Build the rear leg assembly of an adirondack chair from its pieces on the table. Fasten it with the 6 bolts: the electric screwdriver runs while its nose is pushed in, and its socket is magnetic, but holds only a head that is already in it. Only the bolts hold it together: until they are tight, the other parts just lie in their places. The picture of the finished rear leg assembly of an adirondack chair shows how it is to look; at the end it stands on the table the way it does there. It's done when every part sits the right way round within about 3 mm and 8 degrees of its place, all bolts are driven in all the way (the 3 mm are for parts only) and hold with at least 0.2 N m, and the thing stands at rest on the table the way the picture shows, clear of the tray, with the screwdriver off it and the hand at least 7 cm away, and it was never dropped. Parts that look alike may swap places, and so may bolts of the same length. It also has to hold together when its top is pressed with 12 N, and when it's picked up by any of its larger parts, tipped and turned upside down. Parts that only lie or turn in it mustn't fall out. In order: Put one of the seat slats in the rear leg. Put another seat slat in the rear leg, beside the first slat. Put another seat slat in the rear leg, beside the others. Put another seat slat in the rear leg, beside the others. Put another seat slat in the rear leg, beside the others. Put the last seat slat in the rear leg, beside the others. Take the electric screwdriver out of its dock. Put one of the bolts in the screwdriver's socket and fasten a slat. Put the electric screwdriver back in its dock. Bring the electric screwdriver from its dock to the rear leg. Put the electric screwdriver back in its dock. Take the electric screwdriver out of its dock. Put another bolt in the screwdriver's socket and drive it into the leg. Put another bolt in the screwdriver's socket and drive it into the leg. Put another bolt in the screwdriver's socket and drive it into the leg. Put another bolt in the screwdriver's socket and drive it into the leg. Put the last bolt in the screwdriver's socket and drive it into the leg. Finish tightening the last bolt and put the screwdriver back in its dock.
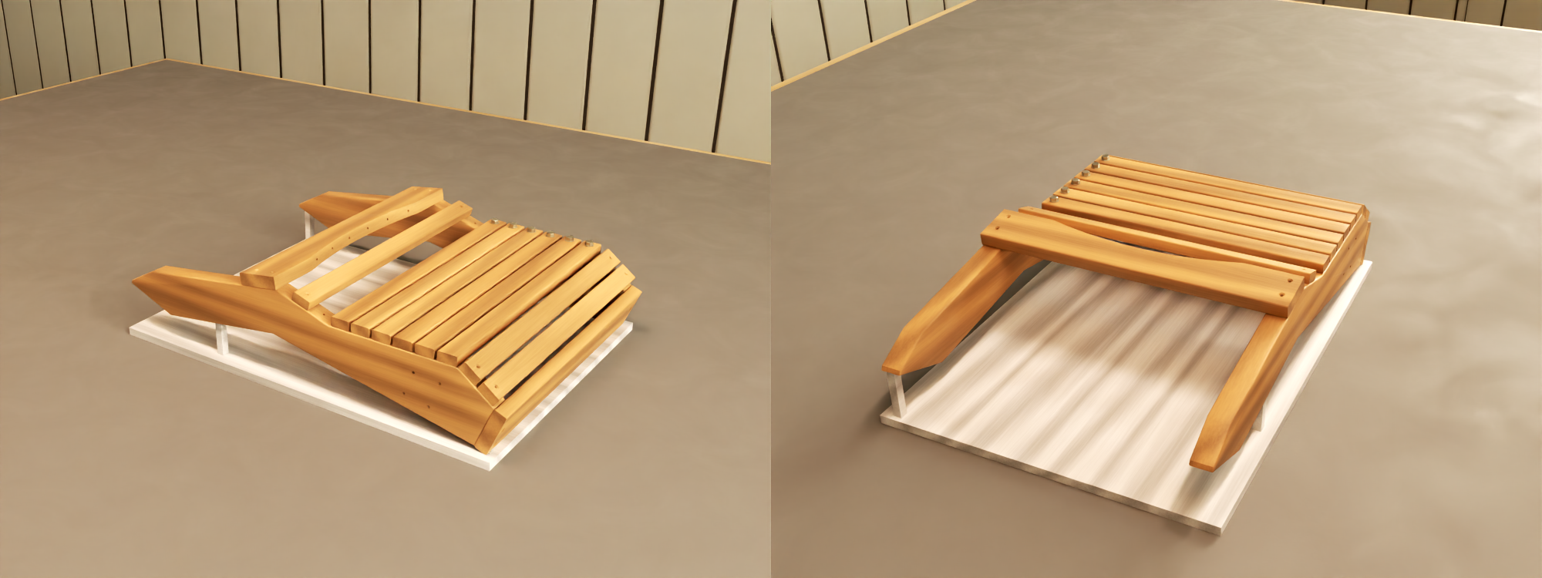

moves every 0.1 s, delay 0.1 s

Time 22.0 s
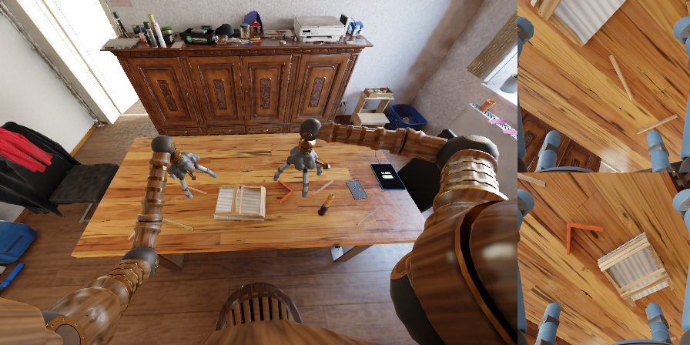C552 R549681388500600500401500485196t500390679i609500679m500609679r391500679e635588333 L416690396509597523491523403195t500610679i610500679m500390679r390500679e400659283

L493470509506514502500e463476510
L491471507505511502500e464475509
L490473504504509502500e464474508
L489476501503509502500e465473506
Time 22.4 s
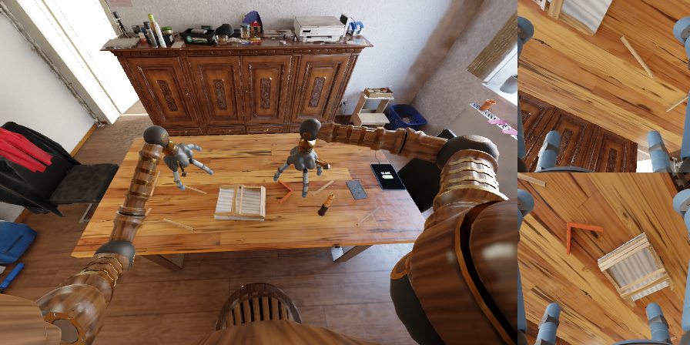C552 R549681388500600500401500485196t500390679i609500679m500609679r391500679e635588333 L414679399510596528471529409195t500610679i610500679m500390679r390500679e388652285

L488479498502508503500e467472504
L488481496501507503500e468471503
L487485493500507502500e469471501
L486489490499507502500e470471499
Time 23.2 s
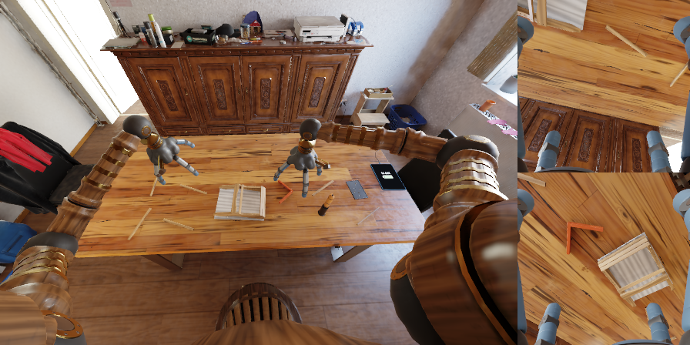C552 R549681388500600500401500485196t500390679i609500679m500609679r391500679e635588333 L402667394507596526449526418195t500610679i610500679m500390679r390500679e360629283

L483500480496504502500e479473493
L483501480495504502500e481474493
L482502479494503502500e483475493
L483503478495502502500e484476493
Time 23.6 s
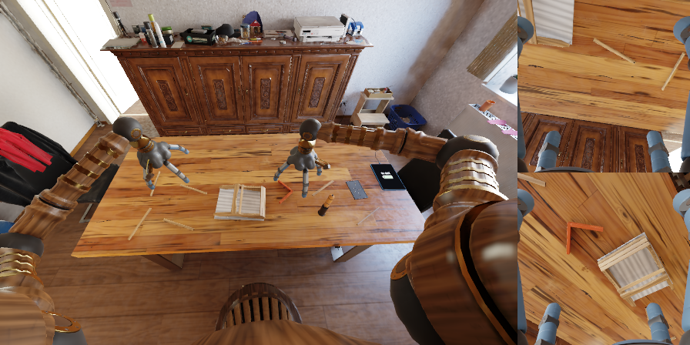C552 R549681388500600500401500485196t500390679i609500679m500609679r391500679e636588333 L395667386504598520443519420195t500610679i610500679m500390679r390500679e350617278

L483503478495501501500e485477492
L484503478494501501500e487479493
L485502479495501501500e489480494
L486503479495501501500e491482493
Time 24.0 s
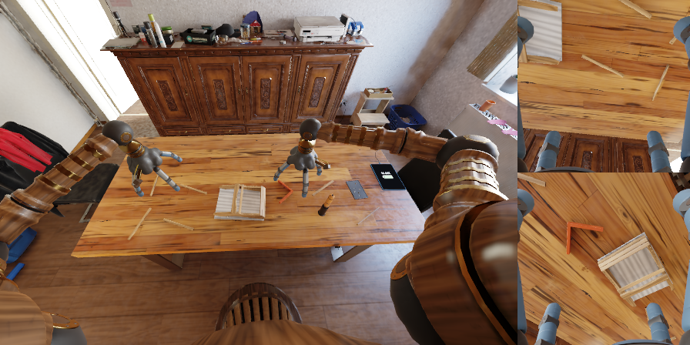C552 R549681388500600500401500485196t500390679i609500679m500609679r391500679e636588333 L387669376502599512441511420195t500610679i610500679m500390679r390500679e343607273

L487503480495501501500e492483494
L488503482496500501500e493485495
L489502483496500500500e494487496
L491501485496500500500e496488497
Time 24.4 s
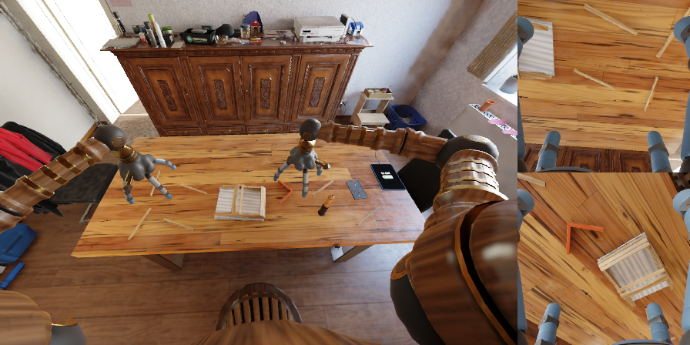C552 R549681388500600500401500485196t500390679i609500679m500609679r391500679e636588333 L381671367501600505440505420195t500610679i610500679m500390679r390500679e338598267

L492501487
L494501489498499501500e497492499
L496501491
L497499494498500500500
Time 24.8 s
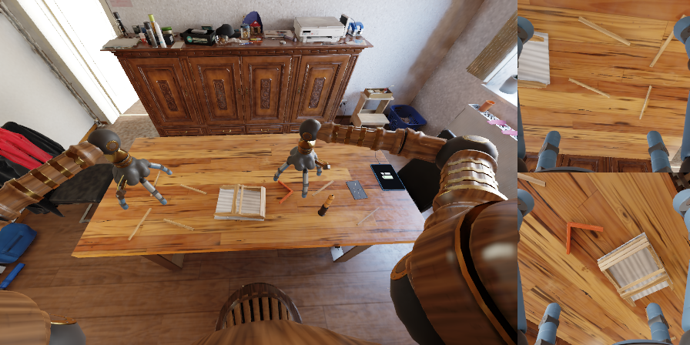C552 R549681388500600500401500485196t500390679i609500679m500609679r391500679e636588334 L378672362500600502441502419195t500610679i610500679m500390679r390500679e336596265

hold
hold
hold
hold
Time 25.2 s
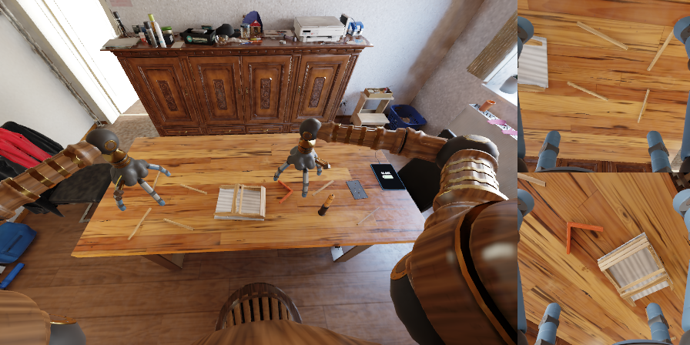C552 R549681388500600500401500485196t500390679i609500679m500609679r391500679e636588333 L377672361500600500441500419195t500610679i610500679m500390679r390500679e336595264

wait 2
R501500499 L500501499
R501505499 L500505499
R501513499e498514502 L501512499
R500520499e498523502 L501520498e500519504
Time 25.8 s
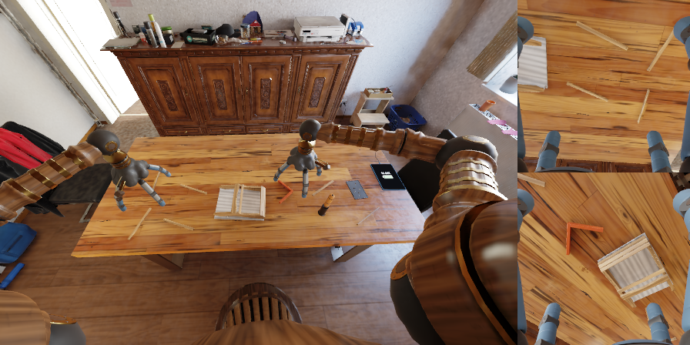C552 R549682388500600500401500485196t500390679i609500679m500609679r391500679e636588334 L376673361500600500441500419195t500610679i610500679m500390679r390500679e336595264

R500525499e498528502 L501525498e500525504
R501527499e499530503 L500527499e500529504
R501529499e499532503 L501529499e500532504
R501529499e499532503 L501529498e499532504
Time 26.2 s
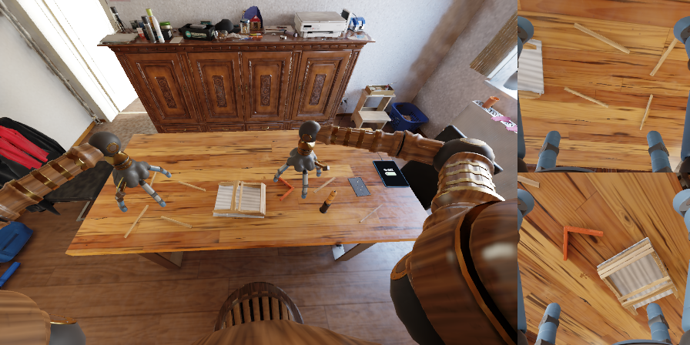C552 R549684388500600500401500485196t500390679i609500679m500609679r391500679e635592333 L377676361501600500441500419195t500610679i610500679m500390679r390500679e337597264

R501527499e499529504 L500526499e498529505
R501523499e500525505 L500522499e497525505
R500516499e500519505 L501516499e497519505
R500508499 L501509499e497512505
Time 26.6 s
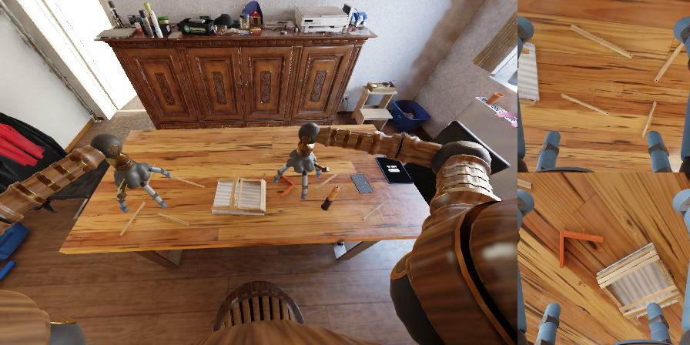C552 R549685388500600500401500485196t500390679i609500679m500609679r391500679e635591333 L377677361500600500441500419195t500610679i610500679m500390679r390500679e337597264

L501502499
hold
hold
hold
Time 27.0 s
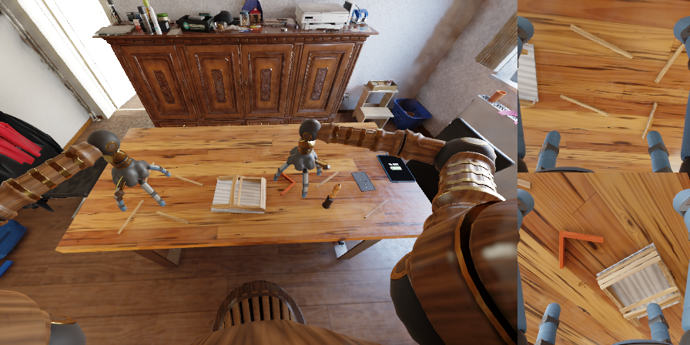C552 R549682388500600500401500485196t500390679i609500679m500609679r391500679e636590333 L377673361500600500441500419195t500610679i610500679m500390679r390500679e336595264

hold
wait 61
Li506500498r494500498
Li516500493r484500493
Li525500486r475500486
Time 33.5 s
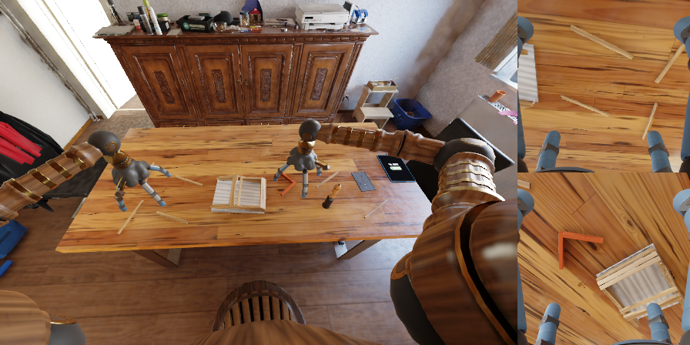C552 R549682388500600500401500485196t500390679i609500679m500609679r391500679e635590333 L377674361500600500441500419195t500610679i611500678m500390679r389500678e336596265

Li527500483r473500483
Li519500487r481500487
Li512500491r488500491
hold
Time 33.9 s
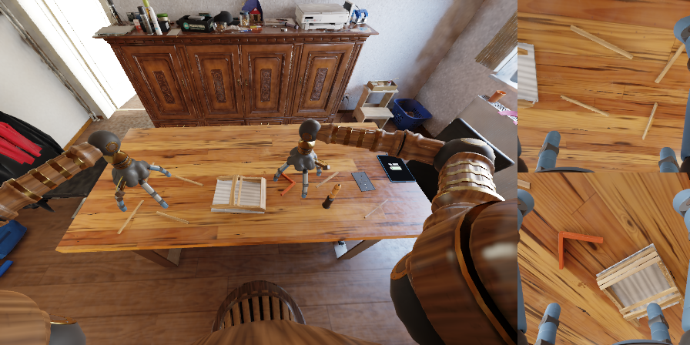C552 R549682388500600500401500485196t500390679i609500679m500609679r391500679e635590333 L377674361500600500441500419195t500610679i640500662m500390679r360500662e336596265

hold
hold
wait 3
R504500498 L500501499500497500500t500494500m500506500
R509500498 L500504499500492500500t500489500m500511500
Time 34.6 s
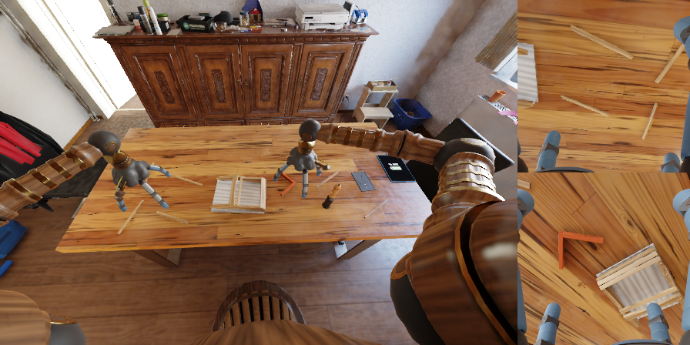C552 R549682388500600500401500485196t500390679i609500679m500609679r391500679e635590333 L377674361500600500441500419195t500610679i645500658m500390679r355500658e336596265

R517499497 L500509500500484500500t500489500m500512500
R526498496 L500515501500475501500t500491500m500511500
R537496494 L500520502500467501500t500494500m500511500e508521503
R546493493 L500524502501460500500t500495500m500511500
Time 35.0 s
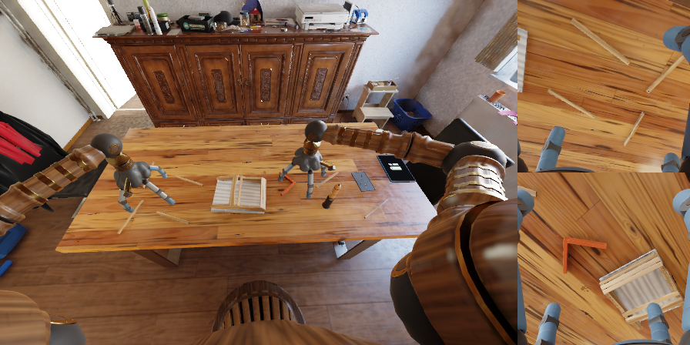C552 R556682387500600500401501485196t500390679i609500679m500609679r391500679e640590329 L376678361500600500462500407173t500597679i646500658m500404679r354500658e338601264

R551492493e526488471 L499527502501456500500t500495500m500511500e512529501
R552492492 L499528502500455501500t500493500m500511500
R552491491 L499528502500456501500t500492500m500511500
R553491491e521488469 L499529503501456500500t500492500m500512500e516530501
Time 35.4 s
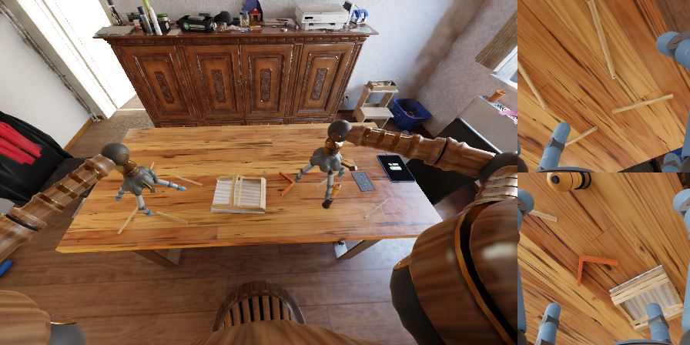C552 R577679385500600500401500485196t500390679i609500679m500609679r391500679e652585315 L375690363500600500527499404152t500589679i646500658m500418679r354500658e342613264

R553490492 L499528503501456501500t500492500m500512500
R552490492 L499527502500456501500t500492500m500512500
R552490493e514489472 L499527502500455500500t500492500m500512500e520530501
R553491493 L498528502501455501500t500492500m500512500
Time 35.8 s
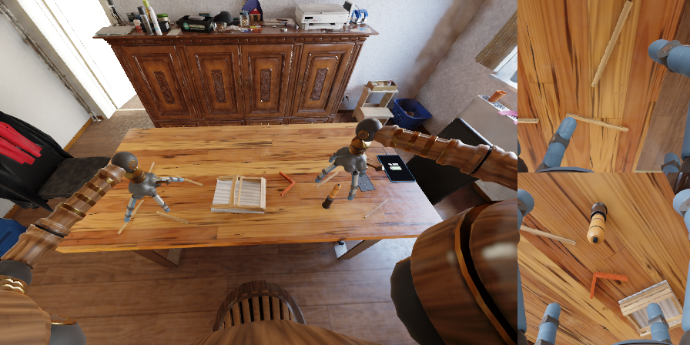C552 R600675381500600500401500485196t500390679i609500679m500609679r391500679e661580299 L375703364500600499582499443127t500579679i646500658m500432679r354500658e350627263

R553491492 L498529501501456501500t500492500m500512500e522528499
R553491491 L498528501501456501500t500489500m500512500
R548491492e507491479 L498528501500456501500t500488500m500513498e524526501
R540493493 L498528501500456501500t500488500m500513493
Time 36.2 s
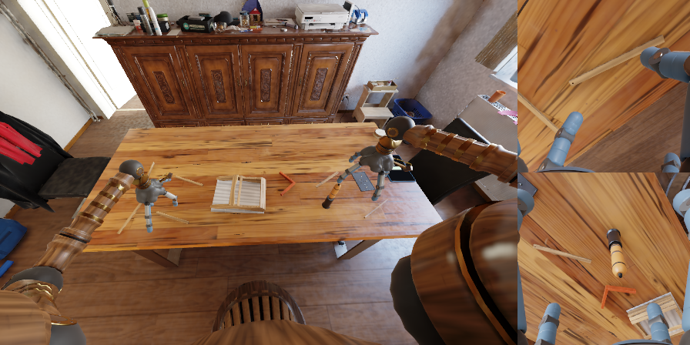C552 R624671379500600500401500485196t500390679i609500679m500609679r391500679e666576286 L374716366500600499600500509101t500567679i646500658m500447679r354500658e359640263

R530494495 L497528502501456501500t500487499m500512489e525523501
R520495497 L498529502501455501500t500487500m500511487
R511496498 L499527502501458501500t500487496m500511491e523518503
L499523502501464501500t500488491m500511495
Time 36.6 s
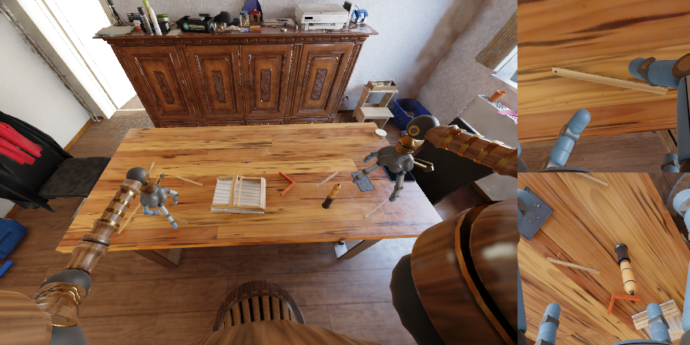C552 R639669377500600500401500485196t500390679i609500679m500609679r391500679e668574279 L373730367501600499564500577064t500549679i646500658m500465666r354500658e373652264

L499517502501472501500t500489487m500510498
L500512500501481501500t500489488
L499506499501490501500t500489493m500506500
L500502499500496500500
